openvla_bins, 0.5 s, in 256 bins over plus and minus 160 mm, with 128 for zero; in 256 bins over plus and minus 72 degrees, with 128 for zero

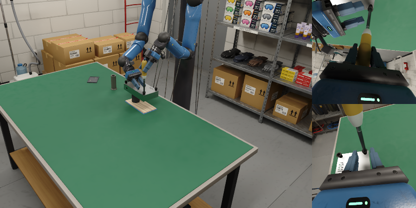R -96 -114 1826, 55 76 -35, -76 28 -58, 36. L -77 -214 1738, -56 82 11, 50 44 -74, 39. Base. Camera 965, 3 -88 -48

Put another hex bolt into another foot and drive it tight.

128 128 128 128 128 128 99 127 135 130 128 128 128 0 128 128 128
